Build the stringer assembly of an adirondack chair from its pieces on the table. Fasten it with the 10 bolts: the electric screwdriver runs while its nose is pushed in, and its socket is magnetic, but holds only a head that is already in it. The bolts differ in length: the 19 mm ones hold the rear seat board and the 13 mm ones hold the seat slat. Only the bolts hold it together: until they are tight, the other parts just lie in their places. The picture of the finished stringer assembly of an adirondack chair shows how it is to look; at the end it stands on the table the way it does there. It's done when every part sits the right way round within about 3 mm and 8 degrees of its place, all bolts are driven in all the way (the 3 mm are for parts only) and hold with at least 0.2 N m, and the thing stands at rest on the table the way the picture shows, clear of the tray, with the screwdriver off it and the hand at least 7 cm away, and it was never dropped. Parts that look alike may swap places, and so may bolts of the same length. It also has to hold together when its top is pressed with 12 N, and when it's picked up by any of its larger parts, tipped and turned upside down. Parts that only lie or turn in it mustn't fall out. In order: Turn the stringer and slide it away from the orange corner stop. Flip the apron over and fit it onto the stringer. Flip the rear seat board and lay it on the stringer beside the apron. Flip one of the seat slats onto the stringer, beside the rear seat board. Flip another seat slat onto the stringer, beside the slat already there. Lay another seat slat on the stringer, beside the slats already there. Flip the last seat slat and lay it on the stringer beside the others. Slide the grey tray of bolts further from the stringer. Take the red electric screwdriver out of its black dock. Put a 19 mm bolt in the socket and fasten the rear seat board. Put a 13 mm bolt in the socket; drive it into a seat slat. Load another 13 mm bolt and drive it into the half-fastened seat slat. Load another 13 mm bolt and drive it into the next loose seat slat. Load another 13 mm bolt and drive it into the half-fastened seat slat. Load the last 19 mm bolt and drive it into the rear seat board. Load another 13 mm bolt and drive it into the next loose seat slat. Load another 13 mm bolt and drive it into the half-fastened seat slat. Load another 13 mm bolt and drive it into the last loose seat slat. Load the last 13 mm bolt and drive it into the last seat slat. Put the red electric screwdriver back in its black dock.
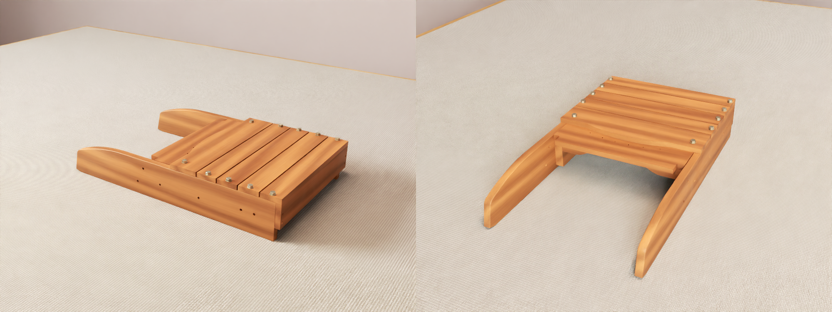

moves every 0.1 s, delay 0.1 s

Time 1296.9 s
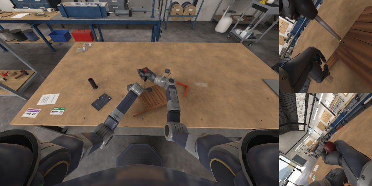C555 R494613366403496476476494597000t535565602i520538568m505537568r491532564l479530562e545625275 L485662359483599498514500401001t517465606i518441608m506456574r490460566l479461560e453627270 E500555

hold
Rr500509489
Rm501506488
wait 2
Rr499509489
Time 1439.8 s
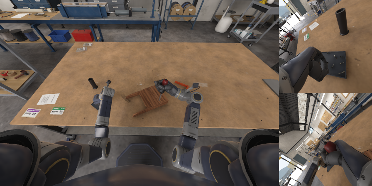C555 R519604331403496476476494597000t535565602i520538568m505537568r491532564l478531561e552633248 L422669345502598517600500492000t518459606i519447608m506455563r490457556l478458551e451632256 E500555

L499484498511510498500
L499482498512511498500
L500481498513512497500
Rm500506490r499509491 L501482498513512496500
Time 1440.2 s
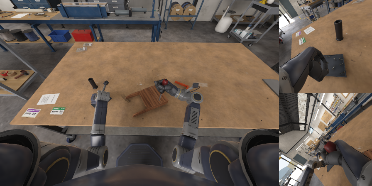C555 R519604331403496476476494597000t535565602i520538568m506537568r491532564l478531561e552633248 L422663345508595532598499478000t518459606i519447608m506455563r490457556l478458551e450633247 E500555

Rl500511486 L501483498513512496500
L502483499513512495500
Rr498509491 L503484499512512494500
R499499499m499506489 L503485499512512494500
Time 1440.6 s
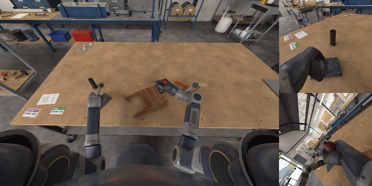C555 R519604332403496476476494597000t535565602i520538568m506537568r491532564l479531561e552633248 L423655346521586546592499460000t518459606i519447608m506455563r490457556l478458551e449633236 E500555

R497498500 L504486499512512493500
R494496500 L505486500512512493500t500496497
R489494501 L506487500511512492500
R484493503l499511487 L507488500510512491500
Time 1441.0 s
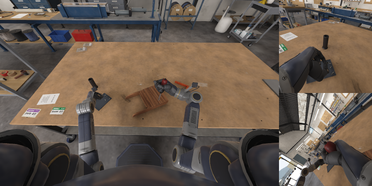C555 R518604332403496476476494597000t535565602i520538568m505537568r491532564l479531561e552633248 L425648347538574555583499444000t518459606i519447608m506455563r490457556l478458551e450633231 E500555

R478490505500500499500 L508489500510512491500
R472488506 L509490501510512491500
R467486507 L510490501510512490500
R463484508 L511490501510512490500
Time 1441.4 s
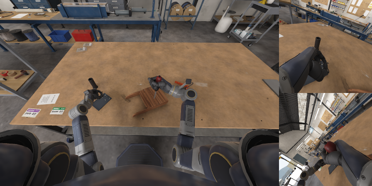C555 R509600334403497476476494597000t535565602i520538568m505537568r491532564l478531561e552633250 L430643347557560556571499430000t518459606i519447607m506455563r490457556l478458551e451633230 E500555

R459482509 L512491501509513490500
R457482510m500506490r499510491 L512492502508513489500
R457482510 L513493502507512488500
R457482510 L514493502507512488500
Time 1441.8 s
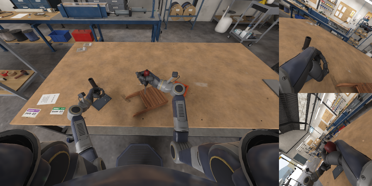C555 R491593338403497475476494597000t535565602i520538568m505537568r491532564l478531561e551632256 L436639348575542551556499417000t518459606i519447607m506455563r490457556l478458551e451633235 E500555

R457481510 L516494502507512488500
R458482510 L516495502506512488500
R459483509r500509491 L516496503505512488500
R461485508m501506490 L517496503504512488500
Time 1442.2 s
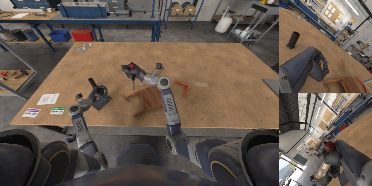C555 R472585343403497475475494597000t535565602i520538568m505537568r491532564l478531561e547629266 L443636349589522539540499408000t518459606i519447607m506455563r490457556l478458551e451633241 E500555

R465487508i502508488 L519497502504512488500
R469490506 L519498502503512487500
R474494505 L519498503503512487500
R478497504r499509491 L519498503503511489500
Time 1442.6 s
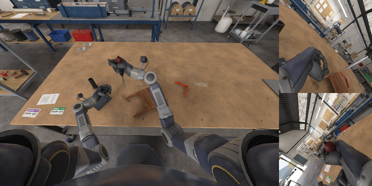C555 R456580346403497475476494597000t535565602i520538568m506537568r491532564l478531561e541626274 L451634350597502523523499403000t518459606i519447607m506455563r490457556l478458551e450633248 E500555

R482500502 L517499502502510490500
R487502500 L515500501501509491500
R491504499m500506489 L512499501501507493500
R493504499 L510499501501505495500
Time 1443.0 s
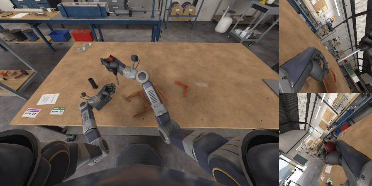C555 R447580347403497476476495597000t535565602i521538568m506537568r491532564l478531561e538624276 L458634351599486507507500400000t518459606i519447607m506455563r490457556l478458551e450632255 E500555

R495503499r498509491l498511486 L507500500500503497500
R497502499i501508487m499506490 L505499499500502498500
R498501499 L503499499
R499501498
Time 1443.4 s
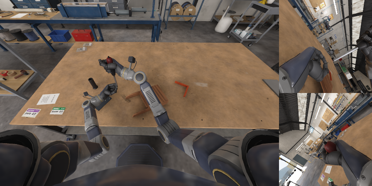C555 R444582348403497476476495597000t535565602i520538568m506537568r491532564l478531561e537623276 L461633352598480501501500400000t518459606i519447607m506455563r490457556l478458551e449631258 E500555

Rl499511487
hold
R501498499
hold
Lt501493496i501507496m500500501r500500501
Rr499509491 Lt502488493i503511493l501501501
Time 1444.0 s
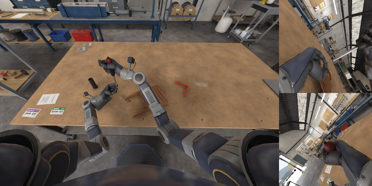C555 R444582347403497476476495597000t535565602i520538568m505537568r490532564l478531561e537623276 L461633352598480501501500400000t518459606i519447607m506455563r490457556l478458551e449631258 E500555

Lt502485490i503514490
Ri501508488m500506490l500511486 Ll501500500
Lt502484490i503515490m500500499r499500499l500499499
hold
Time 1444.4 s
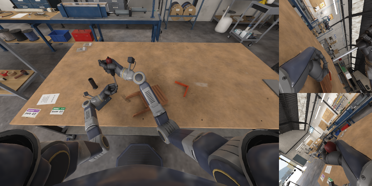C555 R444582348403497476476495597000t535565602i520538568m505537568r491532564l478531561e537623276 L461633352598480501501500400000t518459606i519447607m506455564r490457557l479459552e449631258 E500555

hold
Rr500510491 Le495500499
hold
hold
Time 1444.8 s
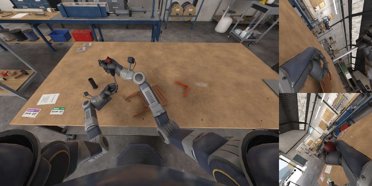C555 R444582348403497476476495597000t535565602i520538568m505537568r491532564l478531561e537623276 L461633352598480501501500400000t518459606i519447608m506455563r490457556l478458551e449631258 E500555

hold
Rt499504498m501506490
Rl499511487
Rr499509491
hold
Rm500506490
Rr498509491
hold
Rt498504497
hold
hold
Rt499504497m499506490
hold
hold
hold
hold
Rr499509491
hold
Rm500506490
Ri501508487
Rr500510491
hold
hold
hold
Rt499503498
hold
Rm501506490r499509491
hold
hold
hold
hold
Rm500506490r498509491
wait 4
R501500499
R502501499m499506490
R502503499
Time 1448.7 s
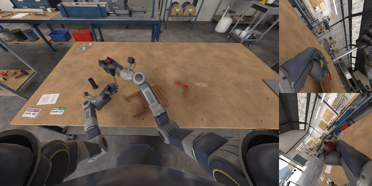C555 R444583348403497476476495597000t535565602i520538568m506537568r490532564l478531561e537623276 L461633352598480501501500400000t518459606i519447608m506455563r490457556l478458551e448631257 E500555

R502505499
R502506499 Lt503484489
R502505499r499510491
R502504499
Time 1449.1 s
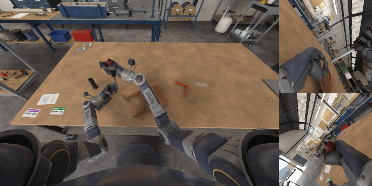C555 R444585348403497476476495597000t535565602i520538568m505537568r490532564l478531561e537624275 L461633352598480501501500400000t518459606i519447608m506455563r490457556l478458551e448631257 E500555

R501503499
R501502499m500506490
R500502499r500509491l498511487
R500502499t499504498
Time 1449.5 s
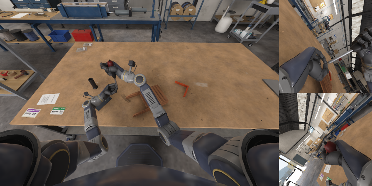C555 R444587348403497476476495597000t535565602i520538568m505537568r491532564l478531561e538624274 L461633352598480501501500400000t518459606i519447608m506455563r490457556l478458551e448631257 E500555

R500502498
R499502498l499511487
hold
R500501498
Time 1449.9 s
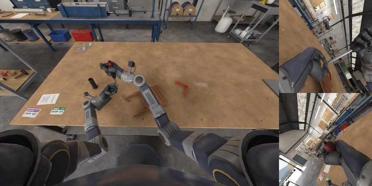C555 R444588348403497476476495597000t535565602i520538568m505537568r491532564l478531561e538624274 L461634352598480501501500400000t518459606i519447608m506455563r490457556l478458551e448631257 E500555

Rm500506490r499509491l499511487 L501497499
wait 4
Rr498509491
R500502498l500511487
R500504498
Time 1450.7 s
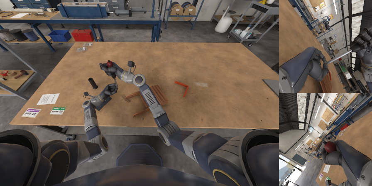C555 R444588348403498476476495597000t535565602i520538568m505537568r491532564l478531561e538624274 L461634352598480501501500400000t517459606i519447608m506455563r490457556l478458551e448631257 E500555

R500505498
R500505498 Li503515489
R500504498
R500504497l499511487
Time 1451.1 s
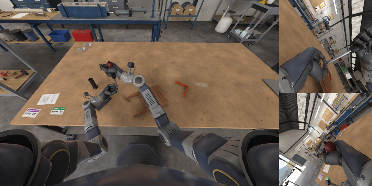C555 R443589348403498476476495597000t535565602i520538568m505537568r491532564l479531561e538625274 L461634352598480501501500400000t516458606i519447608m506455563r490457556l478458551e448631257 E500555

hold
hold
hold
Rm501506490r499510491
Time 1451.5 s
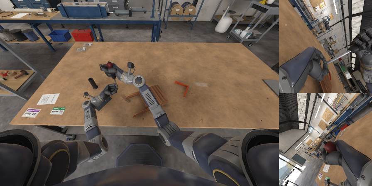C555 R443590347403499476476494597000t535565602i520538568m505537568r491532564l478531561e538625274 L461634352598479501501500400000t517459606i519447608m506455563r490457556l478458551e448632258 E500555

R501501498
R501499498
R502498498
R503497498
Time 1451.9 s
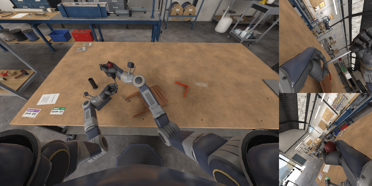C555 R443589347403499476476494597000t535565602i520538568m506537568r491532564l478531561e538625274 L461634352598479501501500400000t517459606i519447608m506455563r490457556l478458551e448631258 E500555

R503497499m500506490
Rt499505497
hold
Rm499506490
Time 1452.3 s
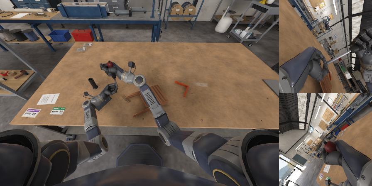C555 R444588347403497476476494597000t535565602i520538568m506537568r491532564l478531561e538625274 L461633352598480501501500400000t517459606i519447608m506455563r490457556l478458551e448631257 E500555

hold
Rl499511487
Lt502488492i502512492
Lt502491494i502509494
Lt501493495i501507495
Rr500509491 L501500499t501494496i501506496
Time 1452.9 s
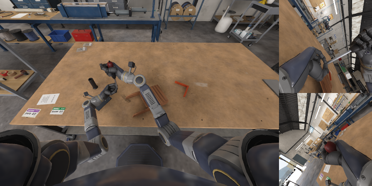C555 R444588347403497476476494597000t535565602i520538568m505537568r491532564l478531561e538625274 L461633352598480501501500400000t518459606i520447608m506455563r490457556l478458551e448632257 E500555

L501503499t501495497i501505497
L501507499i501504497
Rm500506490 L500511499t500496498i500503498
L500512499
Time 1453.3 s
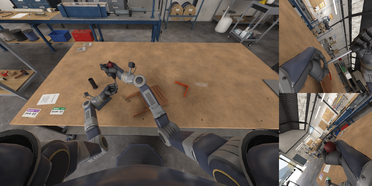C555 R444589347403497476476494597000t535565602i520538568m505537568r491532564l478531561e538625274 L461635352598480501501500400000t518459606i519447608m506455563r490457556l478458551e448631258 E500555

Rr499509491l498510486 L500510499m500500501r500500501l500501501
L501508499
L501505499i500502499m500500502
Rl499511487 L501497499t500498499r500501501l501500501
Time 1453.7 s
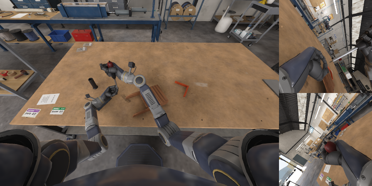C555 R444588347403497476476495597000t535565602i520538568m505537568r491532564l478531561e538625274 L461640352598480501501500400000t518458606i519448607m506455563r490457557l478459552e448631259 E500555

Ll501500501
Lm500500501
Rm501506490
Rl499511486
Rr498509491
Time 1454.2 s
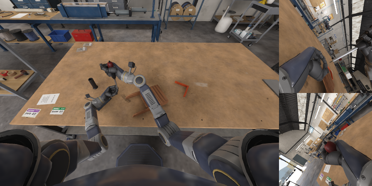C555 R444588347403497476476495597000t535565602i520538568m506537568r491532564l478531561e538625274 L461639352598480501501500400000t518458606i519448607m507455565r490458558l478459553e448631259 E500555

Rl500511486 L501501498r500500501
L501502498
Lm500500501
Rt499504497m500506490 L500500499
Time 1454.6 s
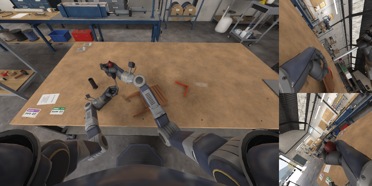C555 R444588347403497476476495597000t535565602i520538568m506537568r490532564l478531561e538625274 L461640351598480501501500400000t518458606i519448607m507455565r490458558l478459553e448631259 E500555

hold
L501499499
Rm499506490l499511487
Rr499510491
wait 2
